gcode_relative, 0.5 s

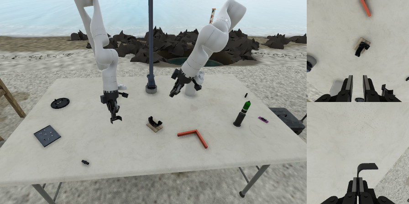R 468 -249 169, 32 0 -95, 78 56 26, 2. L 463 73 305, -24 -32 -92, 92 -38 -10, 18. Camera 1085 -98 741, -78 9 -62, 9 100 2

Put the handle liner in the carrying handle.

T1 G91 G1 X3.9 Y10.5 Z27.9 A-6.0 B-4.9 C14.9 S0.0
T2 G91 G1 X16.0 Y-43.3 Z-23.0 A5.8 B19.5 C30.3 S17.9
